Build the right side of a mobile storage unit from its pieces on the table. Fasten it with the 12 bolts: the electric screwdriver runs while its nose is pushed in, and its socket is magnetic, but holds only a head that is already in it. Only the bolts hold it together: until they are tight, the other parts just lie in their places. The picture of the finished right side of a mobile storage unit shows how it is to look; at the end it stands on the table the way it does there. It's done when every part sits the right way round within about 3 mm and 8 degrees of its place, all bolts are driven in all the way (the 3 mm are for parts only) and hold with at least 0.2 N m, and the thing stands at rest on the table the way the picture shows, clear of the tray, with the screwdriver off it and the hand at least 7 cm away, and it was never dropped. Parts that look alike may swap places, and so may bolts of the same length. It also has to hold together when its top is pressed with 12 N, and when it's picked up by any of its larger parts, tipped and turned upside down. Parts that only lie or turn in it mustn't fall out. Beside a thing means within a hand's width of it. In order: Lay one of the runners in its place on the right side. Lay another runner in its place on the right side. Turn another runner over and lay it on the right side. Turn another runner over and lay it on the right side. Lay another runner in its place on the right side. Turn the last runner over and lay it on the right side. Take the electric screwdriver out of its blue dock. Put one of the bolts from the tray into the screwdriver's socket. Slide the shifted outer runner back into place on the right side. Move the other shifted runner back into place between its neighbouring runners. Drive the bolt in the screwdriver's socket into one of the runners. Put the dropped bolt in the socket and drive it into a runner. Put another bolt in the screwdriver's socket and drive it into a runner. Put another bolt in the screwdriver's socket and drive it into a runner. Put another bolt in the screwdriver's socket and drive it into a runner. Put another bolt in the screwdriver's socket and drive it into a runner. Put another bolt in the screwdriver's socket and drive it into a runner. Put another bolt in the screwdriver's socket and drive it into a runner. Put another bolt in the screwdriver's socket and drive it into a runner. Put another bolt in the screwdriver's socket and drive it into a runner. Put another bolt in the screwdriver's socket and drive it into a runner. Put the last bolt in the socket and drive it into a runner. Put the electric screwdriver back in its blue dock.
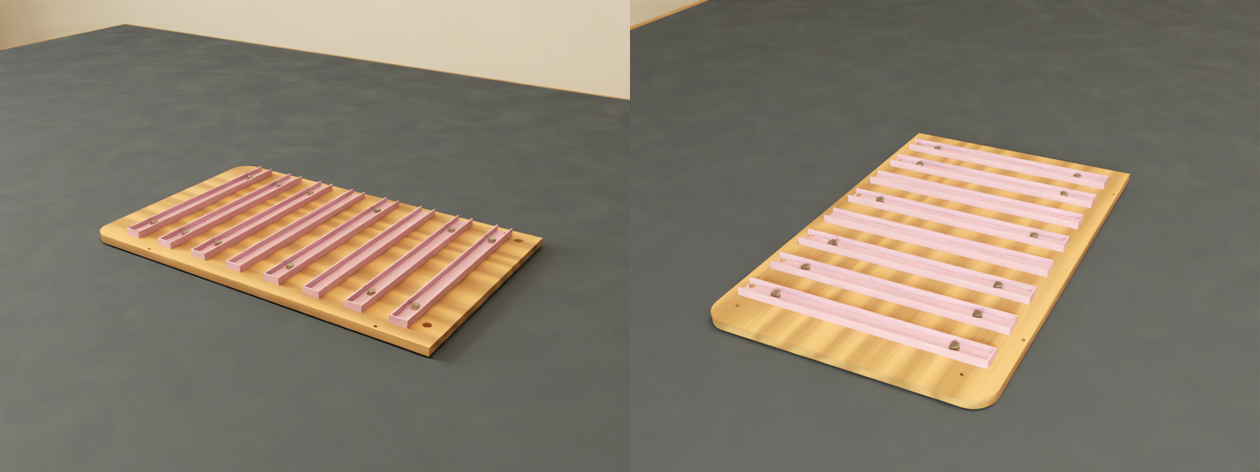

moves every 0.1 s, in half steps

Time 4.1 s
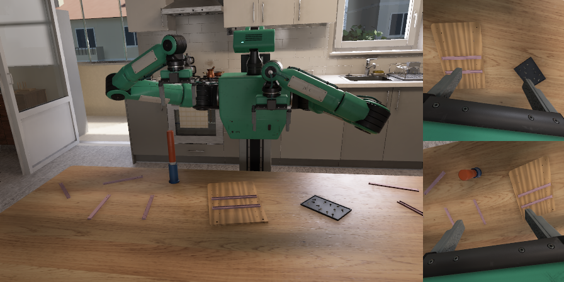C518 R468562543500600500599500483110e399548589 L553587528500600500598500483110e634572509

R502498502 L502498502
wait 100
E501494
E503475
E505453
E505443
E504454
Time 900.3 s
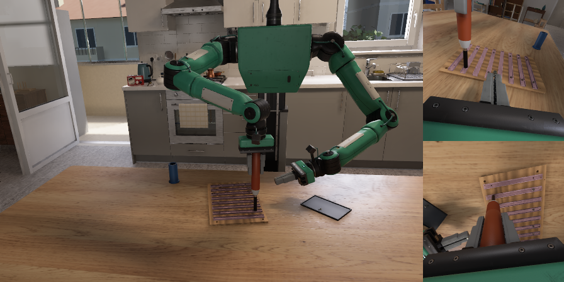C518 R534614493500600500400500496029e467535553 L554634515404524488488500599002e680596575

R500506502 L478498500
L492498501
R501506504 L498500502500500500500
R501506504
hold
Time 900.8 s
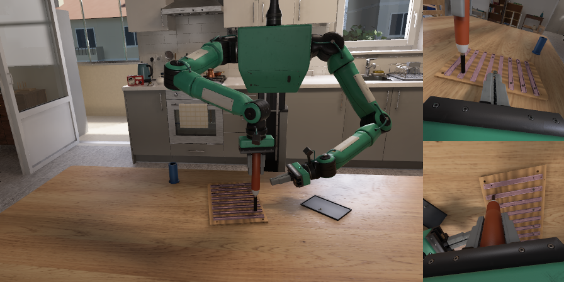C518 R534615493499600500400499496029e467535553 L552634515403521488488499599002e676598577

hold
R500506502
hold
hold
hold
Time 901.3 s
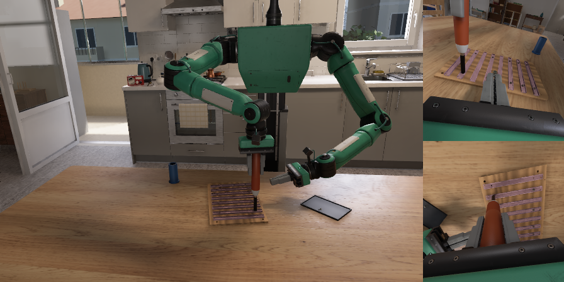C518 R534615493500600500400500496029e467535553 L551634515403521488488500599002e676598576

hold
hold
hold
hold
hold
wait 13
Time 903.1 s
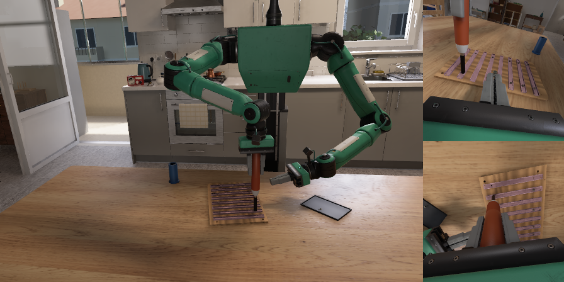C518 R534615493500600500400500496029e467535553 L551634515403521488488500599002e676598576

R499504504499500496500
R492498503501500492500
R482494503499500484500
R472496503502500475500
R464502502502500467500
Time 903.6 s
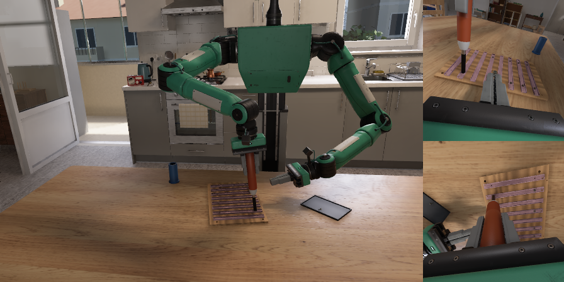C518 R530614493512599501401512496029e461537557 L551634515403521488488499599002e676598576

R460506501502500463500
R458508501501500461500
R460510501500500465500
R468508502499500472500
R476506502500500478500 L502498502
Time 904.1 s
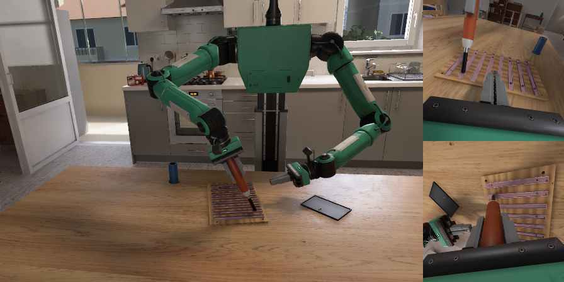C518 R519617493541591502409541496029e448545569 L551634515403521488488500599002e676598576

R484500501500500486500
R492484501499500496500
R500464502501500506500
R512442508499500516500e503454481
R529428515499500527500
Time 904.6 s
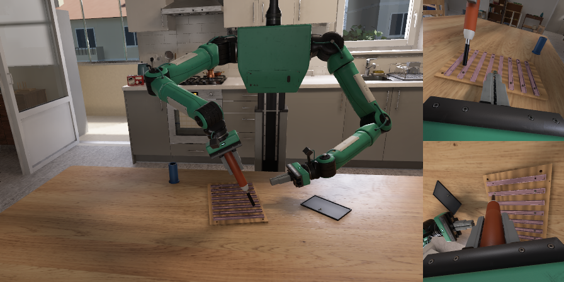C518 R519609494537593501407538496029e446542569 L551634515403521488488499599002e677598577

R549422522500500535500
R566426529500500536500
R577432533499500539500
R582438538498500535500
R582442549501500526500
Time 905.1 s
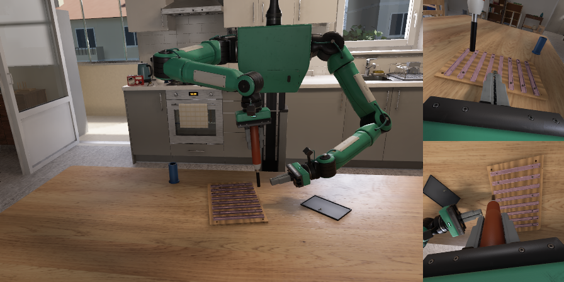C518 R537592502506600500400506496029e457525557 L552634515403521488488499599002e676598577

R575450560501500518500
R567470569
R554492566
R537508548
R519512529
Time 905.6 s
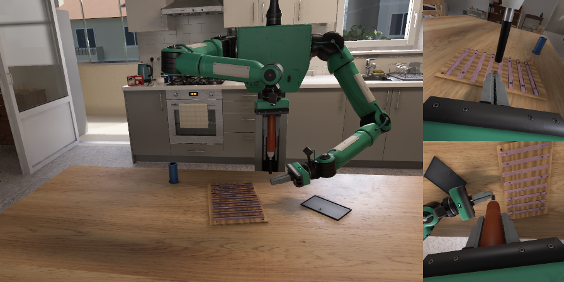C518 R551589516500600501400501496029e466521552 L552634515403521488488500599002e676598577

R507506515
R501500506
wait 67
R500498500
R499504494
R499510492
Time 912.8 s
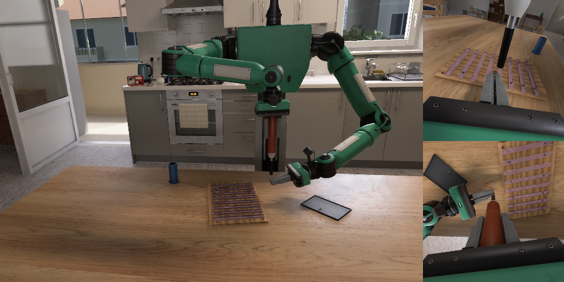C518 R552590516501600501400501496029e467523552 L552634515403521488488500599002e676598577

R499512494
R500508498
hold
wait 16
R499496504
hold
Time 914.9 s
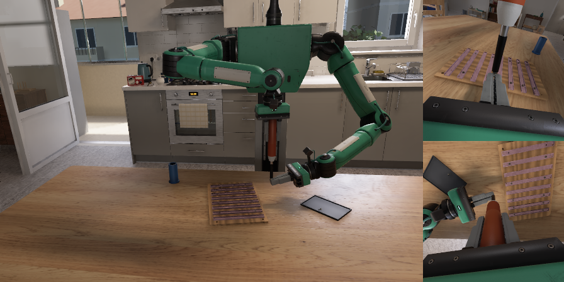C518 R552592515501600501400501496029e467524552 L552634515403521488488499599002e676598577

R497496505
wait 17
R500496502
hold
R500496500
hold
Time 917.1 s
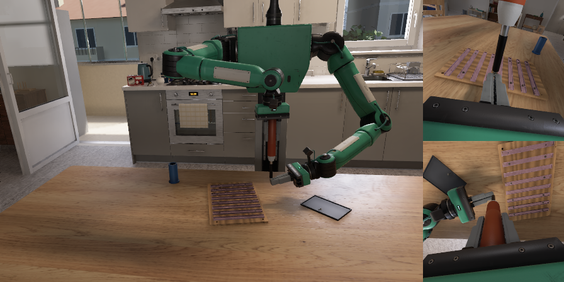C518 R552592515501600501400501496029e467524552 L552634515403521488488499599002e676598577

hold
hold
hold
hold
hold
hold
hold
hold
hold
hold
hold
hold
hold
hold
hold
hold
hold
R501496504
hold
R499496504
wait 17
R500498502
hold
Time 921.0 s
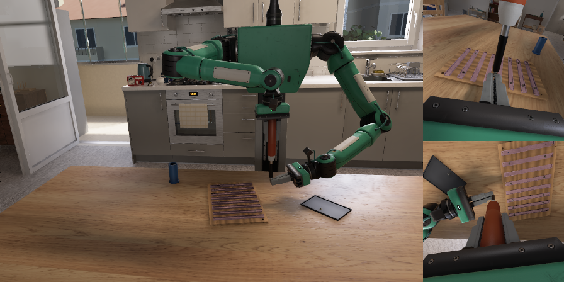C518 R552592515501600501400501496029e467524552 L552634515403521488488499599002e676598577

hold
R500496502
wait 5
R501498504
R501504504
R501508504
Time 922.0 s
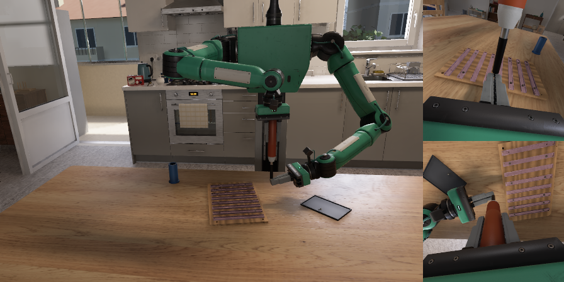C518 R552593515501600501400501496029e467524552 L552634515403521488488499599002e676598577

R498508502e504500497
R498510502 Le496502499
R498514502
R500510502 L498488500497500509500
L496494503497500517500
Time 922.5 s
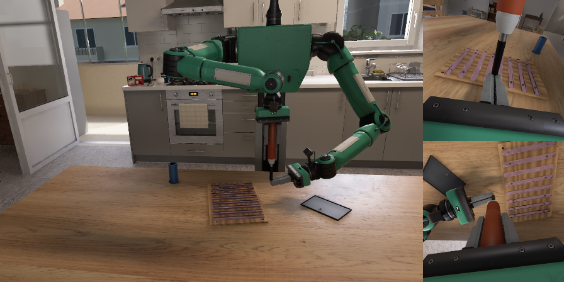C518 R552595515500600501400500496029e468524552 L552634515403519488488500599001e676599577

R501506504 L496492501496500523500
R499504504 L496494503496500525500
L498494502498498521500
R498504502 L498494502498498513500
R498500502 L498492500500500500500
